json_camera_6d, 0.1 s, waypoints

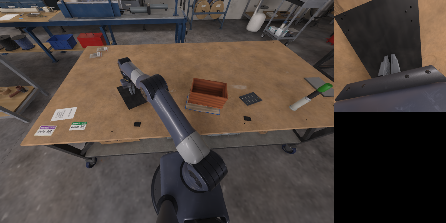R -260 -147 841, -5 59 81, -84 41 -36, 7. Base. Head -4 56. Camera 684, 0 -56 -83
{"arm": {"position": [-0.260, -0.147, 0.841], "rotation": [0.545, 0.693, -0.472, -0.837, 0.414, -0.359], "gripper": 0.007}, "base": [0.000, 0.000, 0.000], "head": [-0.069, 0.975]}

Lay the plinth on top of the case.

{"arm": {"position": [-0.265, -0.175, 0.795], "rotation": [0.485, 0.712, -0.508, -0.832, 0.195, -0.519], "gripper": 0.000}, "base": [0.000, 0.000, 0.000], "head": [-0.069, 0.975]}
